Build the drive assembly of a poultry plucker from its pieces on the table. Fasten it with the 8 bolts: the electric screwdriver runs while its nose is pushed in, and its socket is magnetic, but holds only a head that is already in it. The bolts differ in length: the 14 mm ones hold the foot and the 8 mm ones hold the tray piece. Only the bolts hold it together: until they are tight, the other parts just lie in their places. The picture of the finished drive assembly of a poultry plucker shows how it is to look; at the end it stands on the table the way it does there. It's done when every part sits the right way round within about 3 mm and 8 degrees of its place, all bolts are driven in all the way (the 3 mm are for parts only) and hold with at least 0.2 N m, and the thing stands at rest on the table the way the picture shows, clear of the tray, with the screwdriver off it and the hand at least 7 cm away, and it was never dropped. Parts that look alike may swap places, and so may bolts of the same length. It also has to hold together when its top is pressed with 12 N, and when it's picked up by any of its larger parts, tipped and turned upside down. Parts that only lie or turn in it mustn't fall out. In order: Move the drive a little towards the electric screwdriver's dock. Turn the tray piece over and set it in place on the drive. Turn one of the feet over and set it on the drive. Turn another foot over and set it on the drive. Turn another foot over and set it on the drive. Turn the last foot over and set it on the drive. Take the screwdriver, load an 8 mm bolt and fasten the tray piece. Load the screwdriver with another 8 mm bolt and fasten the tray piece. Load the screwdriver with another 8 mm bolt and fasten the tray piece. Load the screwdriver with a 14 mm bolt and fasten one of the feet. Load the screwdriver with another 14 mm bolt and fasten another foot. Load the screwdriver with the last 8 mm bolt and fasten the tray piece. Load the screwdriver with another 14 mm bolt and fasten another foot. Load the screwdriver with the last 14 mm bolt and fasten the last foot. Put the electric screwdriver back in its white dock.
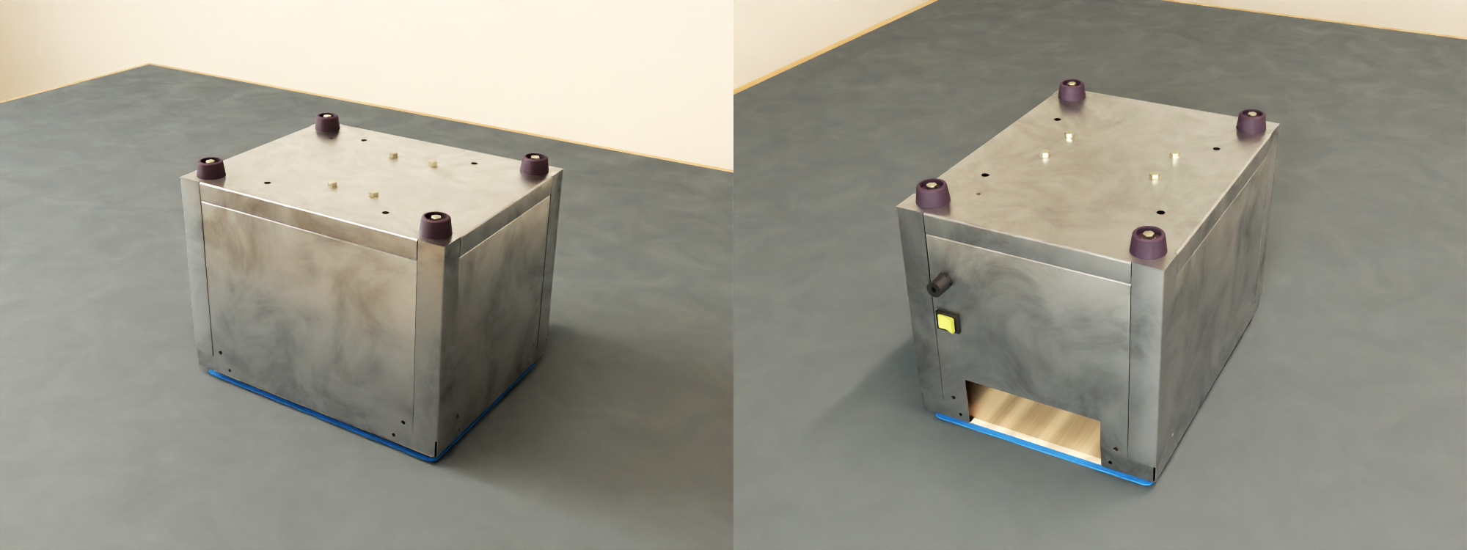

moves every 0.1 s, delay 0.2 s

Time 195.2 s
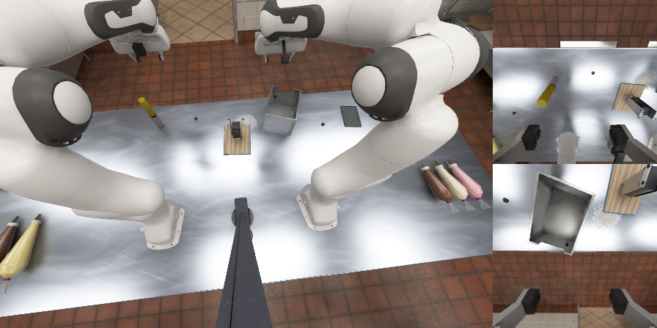C567 R535640427500600501401500489080e577561318 L403633419500600500599501511080e405561300

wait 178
L502501499500501500484
L506503497500503500500
L512507495500506500500
L519510493500510500500
L526513489500515500500
L532515486500519500500
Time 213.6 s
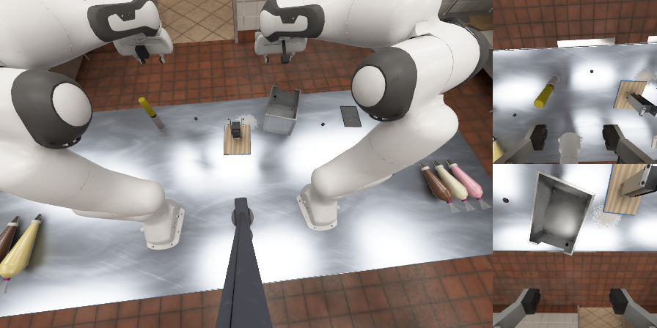C567 R535640427500600501401500489080e577561318 L408635417500600499600500502064e406560299

L537518484500522500500
L541520482500523500500
L542520481500523500500
L542521481500523500500
L542521482500523500500
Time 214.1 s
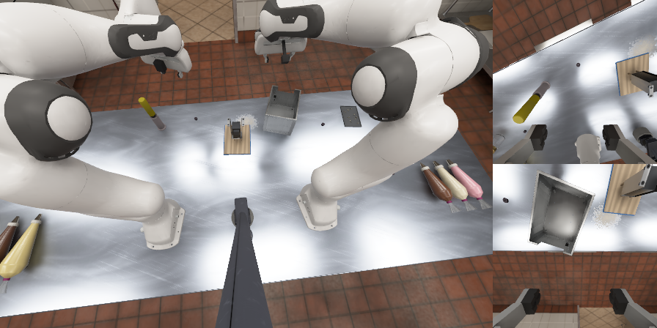C567 R535640427500600500401500489080e577561318 L426644409499600500594501467064e408560295

L541521483500523500500
L541521483500523499500
L542520483500523499500
L543519482500523500500
L542520482500523500500
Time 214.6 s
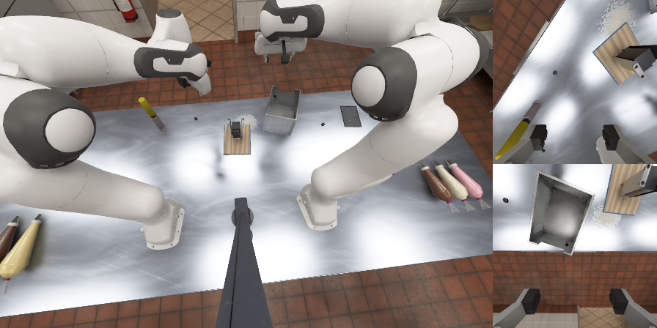C567 R535640427500600501401500489080e577561318 L450656399499600500569501427064e412560295

L541521481500523500500
L542521481500523499500
L541521482500523499500
L539522483500523500500
L536523484500521500500
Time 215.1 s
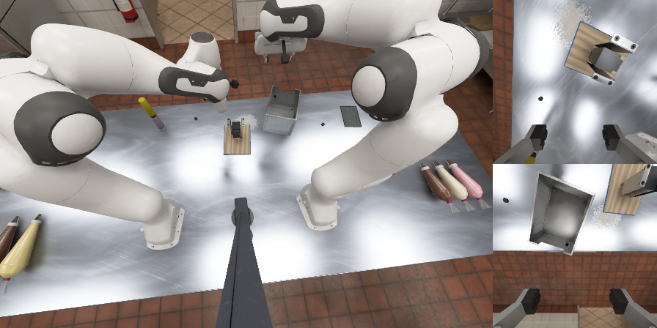C567 R535640427500600501401500489080e577561318 L472667389499600500532501405064e417561299

L532523487500517499500
L525521490500513499500
L517517493500509499500
L510511495501505499500
L504507497
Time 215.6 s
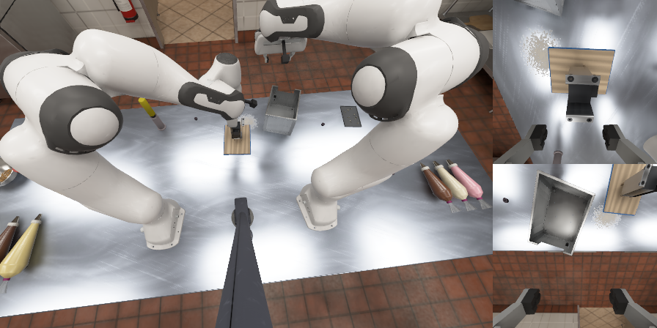C567 R535640427500600501401500489080e577561318 L487677383499600500503500400064e421564305

L501504499500500500500
hold
hold
hold
hold
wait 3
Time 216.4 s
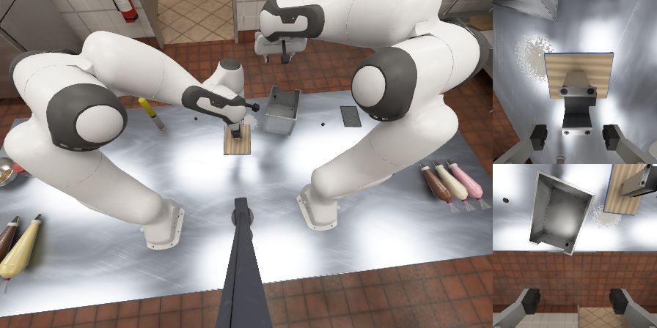C567 R535640427500600501401500489080e577561318 L488680382499600501501501400064e423565307

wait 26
L500501500
L500504499
L500508498
L501513498
L500516499
L500519499
L500519499
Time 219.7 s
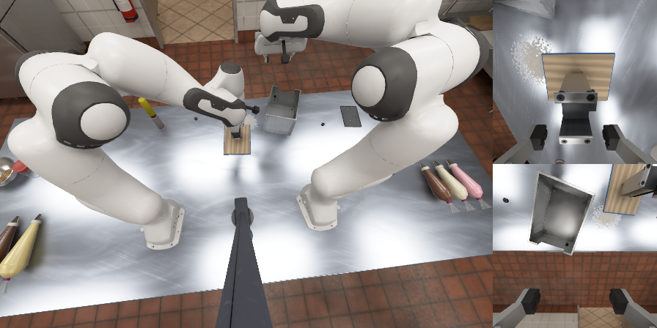C567 R535640427500600501401500489080e577561318 L489685381499600501501501400064e424566310

L500517499
L500513500
L501508500
L501505500
hold
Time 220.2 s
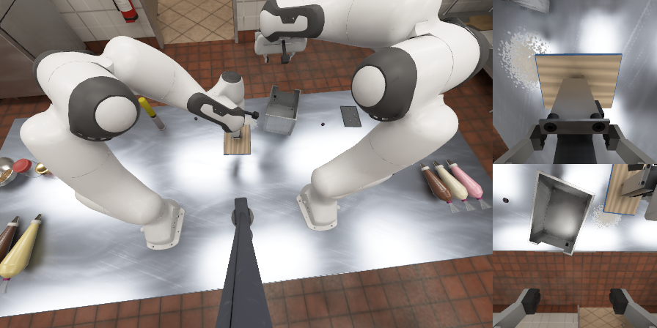C567 R535640427500600501401500489080e577561318 L489693381499600500501500400064e425569315

L500500500500499500500
L500499500500499500460
L500500500500500500460
L500500501500500500460
L500500501500500500460
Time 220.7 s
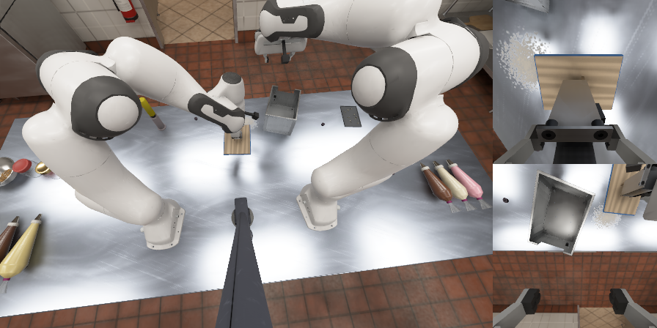C567 R535640427500600501401500489080e577561318 L489693381499600501502501400064e426569315

L500500500500500500460
L500500501500500500490
L500500501500500500490
L500500501500500500490
hold
L500498500
L500496500
L500493499
L500490499
L499491499
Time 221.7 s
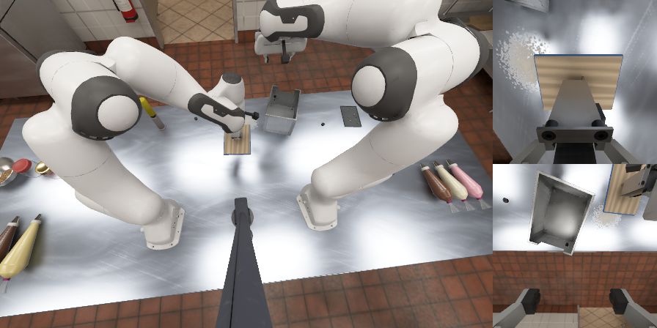C567 R535640427500600501401500489080e577561318 L489693381499600500501500400041e425569315

L500490501
hold
hold
L500498500
hold
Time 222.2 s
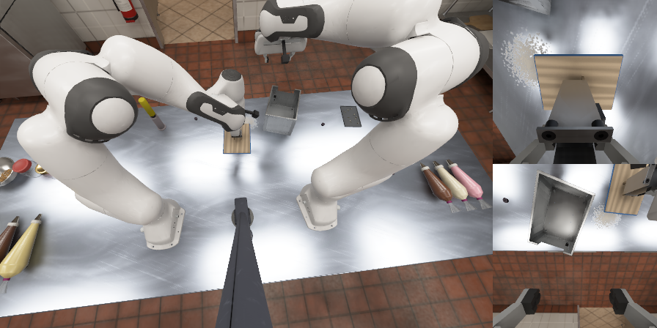C567 R535640427500600501401500489080e577561318 L489690381499600500502500400041e425568313

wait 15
L499497500
L495497499
L490496498500499500500
L482496497500497500500
L476496496500496500500
L471497495500495500500
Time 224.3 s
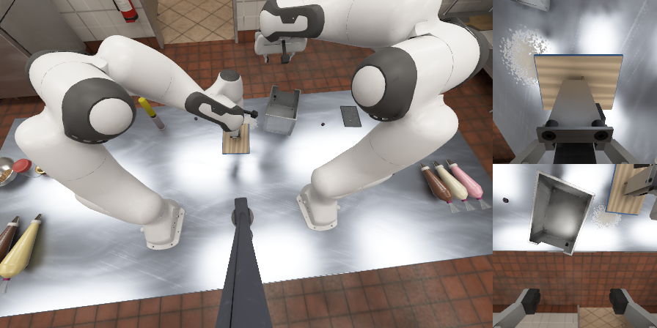C567 R535640427500600501401500489080e577561318 L487690380499600501502501400041e424567312

L472498495500496500500
L476501497500497501500
L483504498499497501500
L491506498
L496506499
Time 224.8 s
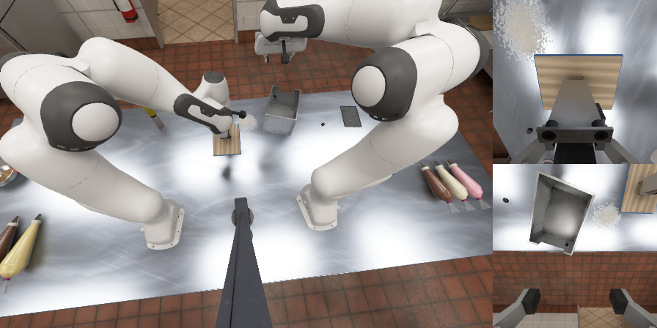C567 R535640427500600501401500489080e577561318 L472690378499600501510501400041e420564306

L499505499500500500500
L500502500
hold
L501501500501500500523
hold
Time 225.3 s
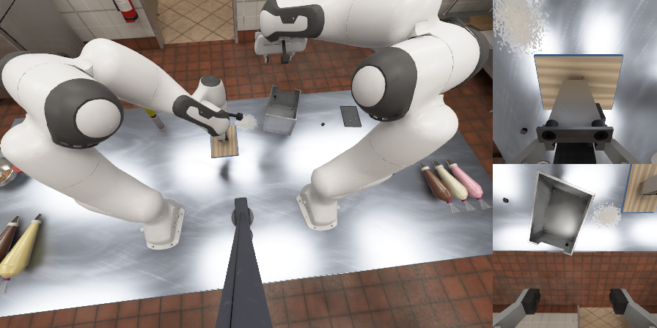C567 R535640427500600501401500489080e577561318 L471693378499600500511500401041e420565308

hold
L500501500500500500500
hold
hold
hold
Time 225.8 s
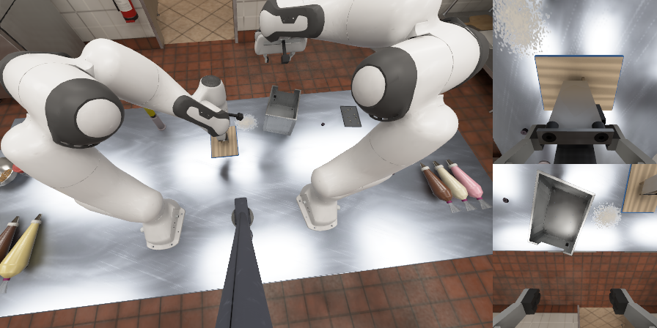C567 R535640427500600501401500489080e577561318 L471693378500600501511501401064e420565308

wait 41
R501501499500499501496 L500499500
R504504498501497502500 L500496500
R509508496502494505500 L500491500
R513514494503490508500 L500486500
R519518492505486512500 L499481500500498499500
R523522490508482515500 L498476499500495498500
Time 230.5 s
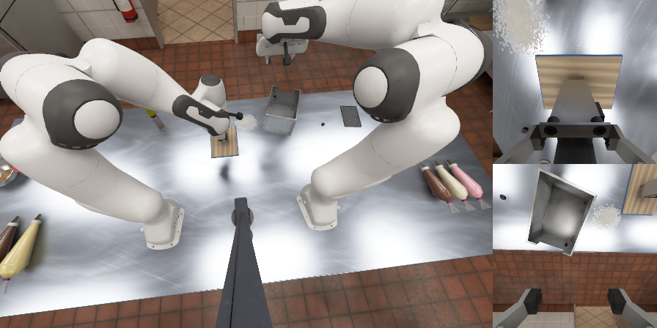C567 R536642426496600502401497484076e578560317 L471692378499600501511501401064e419564307

R527522489510480517500 L497475499500490497512
R528522487511480517500 L496477499499485495500
R529521487512481516500 L495481499498480494500
R528520487514482515500 L495484499498476492500
R527522488514482514500 L494488499498474491500
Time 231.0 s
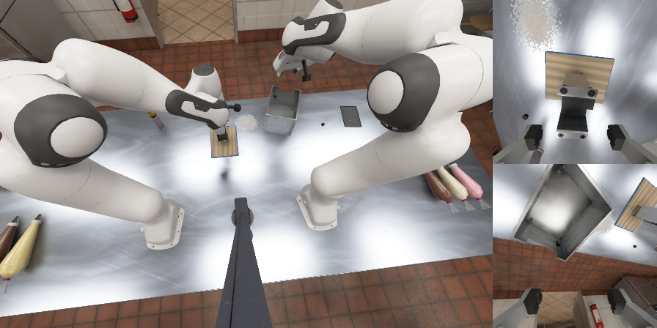C567 R549653421468594509416476451076e583559309 L469680377504600501525500403076e417561296

R527525488515483514500 L493491499497473491500
R526528488515484513500 L493492499496473491500
R527531488516485513500 L494493498495473490500
R527534487517486513500 L494494498494472490500
R527538488517487513500 L493497498492471490500
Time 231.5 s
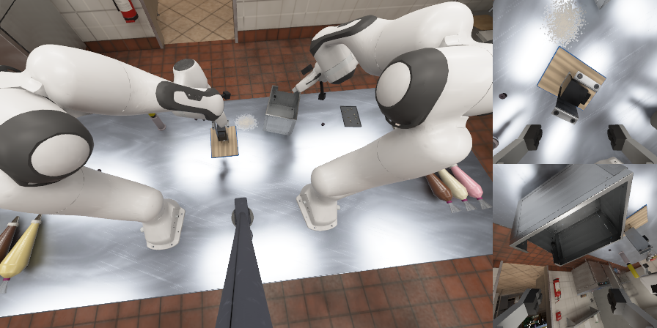C567 R564667414438576518448476418076e587559311 L466673377521598502570486430076e414559287

R524540489517488512500 L493497498491471489500
R520540491515491510500 L493499498490472488500
R515538493512493508500 L492500498489472488500
R508532496508495506500 L492501499487472489500
R502525497505498504500 L492502498486472489500
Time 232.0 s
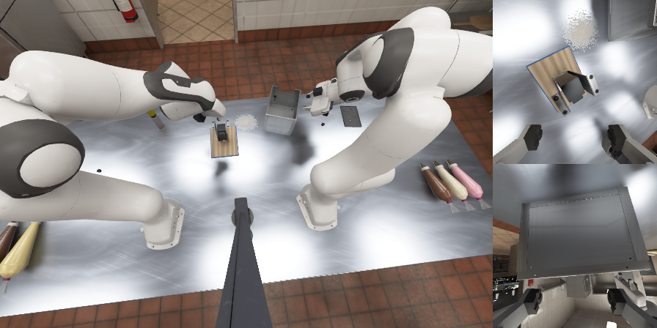C567 R576685408421557522469493405076e588564327 L462672376538592503589464473076e412558284

R498516499503499502500e496509516 L493504498486473489500
R496509500 L494505497485474488500
R497504500 L493507498483475488500
L492508498482476488500
L492511497482477488500
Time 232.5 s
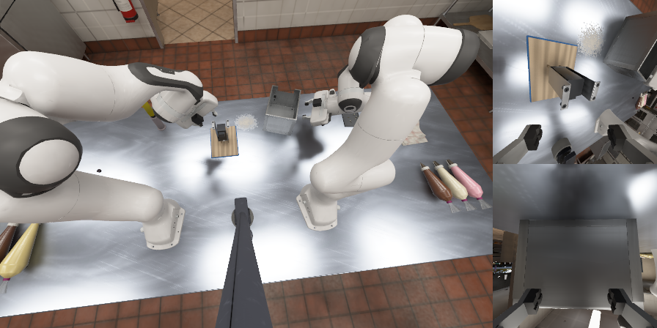C567 R577697407416549523474500403076e587570341 L458674375557582505576445536076e411558284

L493512497481477488500
L493514497479477487500
L493514497479478487500
L493516497478480487500
L492518497478481487500
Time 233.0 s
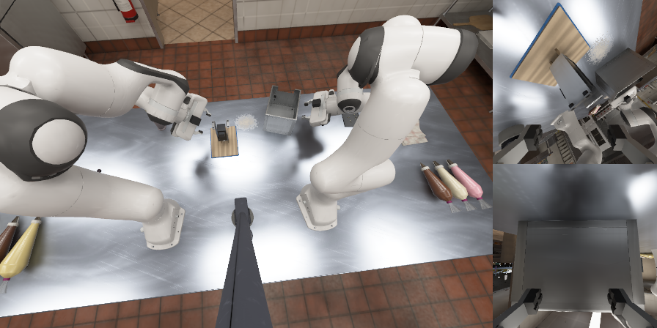C567 R577698407416549523474500403076e587570341 L454680373572569506537454581076e410559292

L492520498478482488500
L493520499478483489500
L494522499481487490500
L494524498486490492500
L495523499491494495500
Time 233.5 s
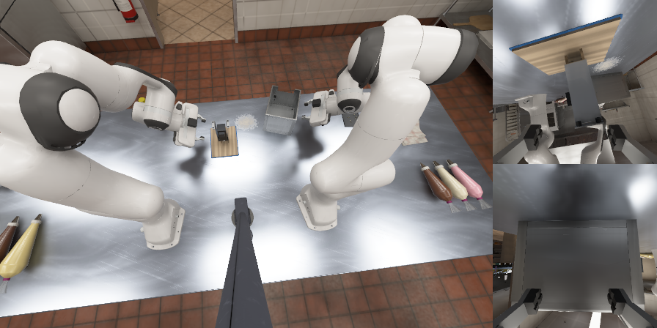C567 R577698407416549523474500403076e587570341 L451689372582556508501484599076e409562303

L497519499495497497500
L498513500
L499509500
hold
L500502500500499500500
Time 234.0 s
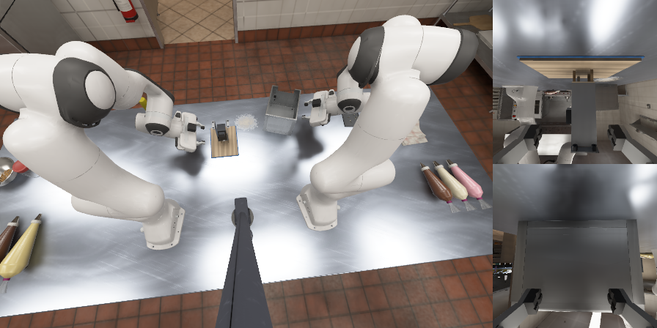C567 R577698407416549523474500403076e587570341 L449700371586550508490501600076e409567317

hold
hold
hold
hold
hold
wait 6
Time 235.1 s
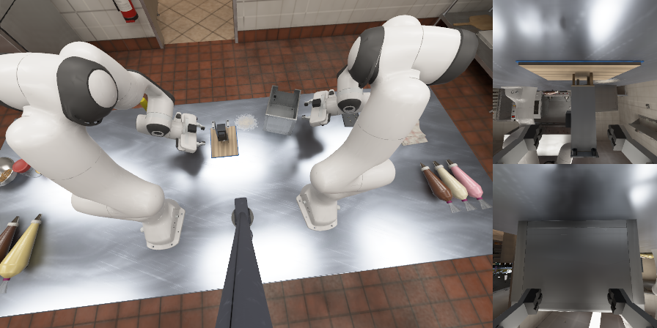C567 R577698407416549523474500403076e587570341 L449701371586550509489500599076e409568317

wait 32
L500499500
L500496500
L501492502501501500500
L502487506504503500500
L504483512508506501500
L505481519512509502500
L507481526517512502500
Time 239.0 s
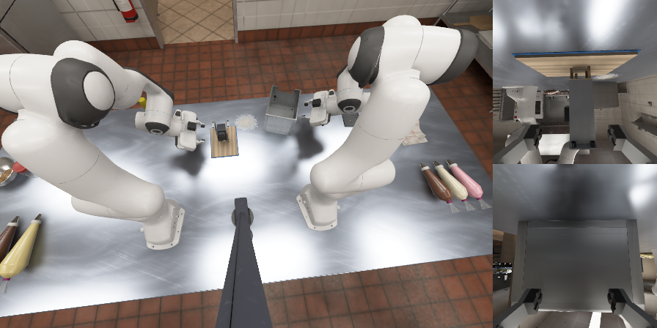C567 R577698407416549523474500403076e587570341 L449696374586550508494495600076e409566313

L508484532522516502500
L510487535525518502500
L511488537526519502500
L512489536526519501500
L513492535527519501500
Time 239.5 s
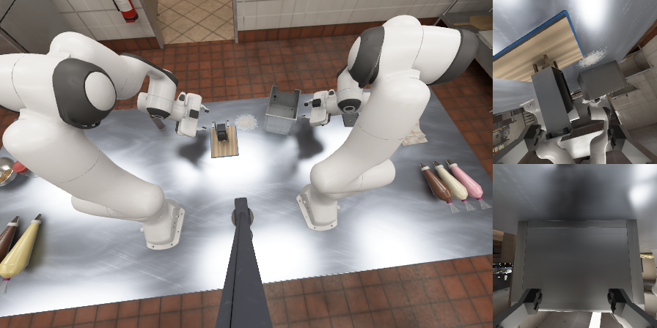C567 R577698407416549523474500403076e587570341 L454688391586551503523456587076e409567316

L514495532527519501500
L516496530527519500500
L517498528526518499500
L518500524526518499500
L520502521527519499500
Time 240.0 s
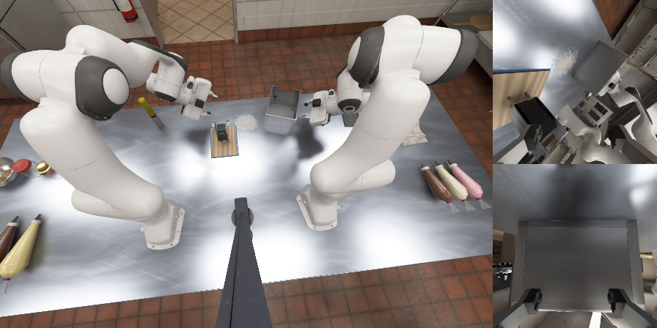C567 R577698407416549523474500403076e587570341 L462685408586552496548423542076e411573326

L523503520527519499500
L525504519526518498500
L526505518526518497500
L527506517526519497500
L528506514526519497500
